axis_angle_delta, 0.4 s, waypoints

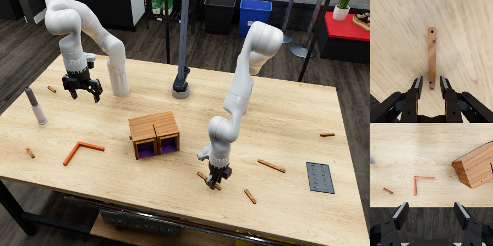R 474 -266 307, 0 0 -100, 0 100 0, 85. L 555 279 32, 0 0 -100, -87 48 0, 36. Camera 1250 296 1046, -69 -15 -70, -22 98 1

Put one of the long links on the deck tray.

right position: 0.0 0.0 0.0
left position: -0.1 0.0 -0.4; rotation: 0.33 0.94 -0.03 0.2; gripper: 0.0
